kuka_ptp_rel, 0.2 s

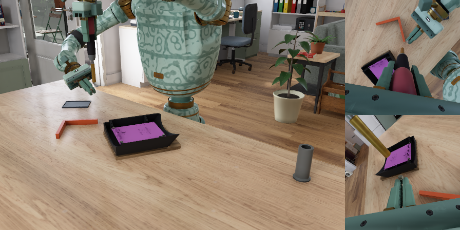R joints 58 43 -70 98 -75 42 -54, 486 -39 886, 9 91 -40, 91 -24 -35, 4. L joints 117 10 -90 80 -113 117 -38, 498 2 1093, 1 -1 -100, -94 -34 0, 34. Torso joints 291. Base. Camera 1223 1035 1284, -69 -62 -37, -66 75 0

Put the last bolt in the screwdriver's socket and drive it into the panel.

R: PTP_REL {A1 -3.31, A2 -2.84, A3 4.15, A4 -2.60, A5 3.23, A6 1.57, A7 -15.15}
R: GRIP(0.1)
L: GRIP(24.0)
